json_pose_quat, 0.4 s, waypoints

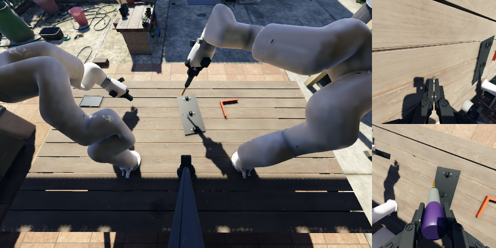R 456 -37 311, 5 33 -94, 37 -88 -29, 34. L 471 389 79, -4 -55 -83, 1 -83 55, 2. Camera -96 0 788, 46 0 -89, 0 -100 0
{"right": {"position": [0.456, -0.037, 0.311], "rotation": [0.159, -0.968, -0.184, -0.055], "gripper": 0.034}, "left": {"position": [0.471, 0.389, 0.079], "rotation": [0.289, 0.957, 0.001, -0.021], "gripper": 0.002}}

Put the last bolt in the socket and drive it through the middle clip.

{"right": {"rotation": [0.160, -0.968, -0.185, -0.056], "gripper": 0.000}, "left": {"position": [0.469, 0.287, 0.080], "rotation": [0.364, 0.883, -0.285, 0.087], "gripper": 0.000}}
